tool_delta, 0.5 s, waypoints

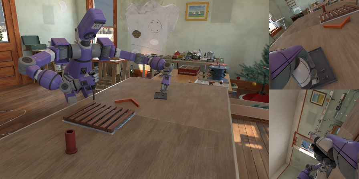R -231 259 1205, 56 -29 77, 79 -8 -60, 0, tips 67 95 79, 21 34 77, 5 30 66, -11 30 64. L 226 455 1434, -19 98 1, 8 0 100, 0, tips 18 -36 107, 18 -58 108, 6 -44 74, -10 -41 66. Base. Camera 1237, 1 29 96, 100 -2 0

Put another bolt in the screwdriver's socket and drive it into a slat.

R498500500500500500500t497501500i500500496m500503496r500501499 L511502521500500500500t500500500i500500500m500500500r500500500 B500500500
